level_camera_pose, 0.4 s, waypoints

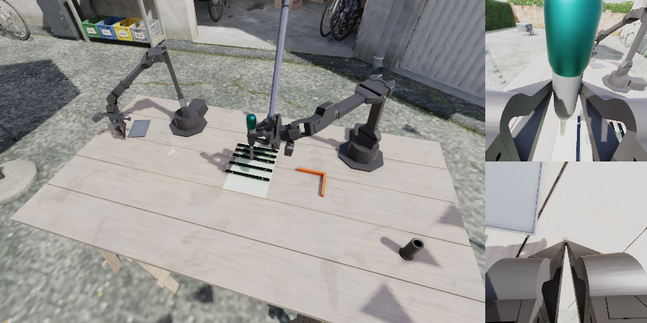R -659 875 1021, 0 97 -24, 35 -22 -91, 2. L 12 593 685, -95 26 16, 17 0 99, 29. Camera 1683, -2 73 68, 100 3 0
R335719505500597476535478409002 L503648421405526516517500599029

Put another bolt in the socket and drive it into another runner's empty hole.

R345717472508590457525457413000 L503648421405526516517500599019
